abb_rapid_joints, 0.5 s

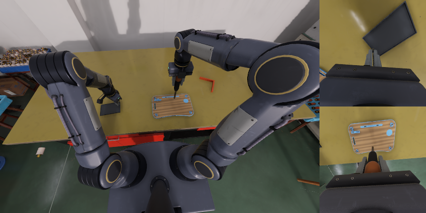R joints -36 21 -21 93 -12 73 20, 442 -140 278, 0 0 -100, 0 -100 0, 34. L joints -12 44 -29 97 -1 39 -45, 488 269 52, 0 0 -100, 60 80 0, 3. Torso joints 481. Base. Camera 40 -6 718, 51 -5 -86, -9 -100 0
T_ROB_R: MoveAbsJ [-36.2,21.4,-21.4,92.6,-12.2,73.4,20.0], vmax, fine, tool0;
T_ROB_R: g_MoveTo 34.4;
T_ROB_L: MoveAbsJ [-12.1,44.0,-28.8,97.2,-0.6,39.1,-45.5], vmax, fine, tool0;
T_ROB_L: g_MoveTo 2.5;
Set_torso [480.7];
Set_base [0.0,0.0,0.0];

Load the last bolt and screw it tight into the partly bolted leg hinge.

T_ROB_R: MoveAbsJ [-36.2,21.3,-21.4,92.4,-12.2,73.6,20.1], vmax, fine, tool0;
T_ROB_R: g_MoveTo 24.1;
T_ROB_L: MoveAbsJ [-29.9,48.3,-39.6,100.9,13.8,39.3,-7.8], vmax, fine, tool0;
T_ROB_L: g_MoveTo 5.3;
Set_base [0.0,0.1,0.0];
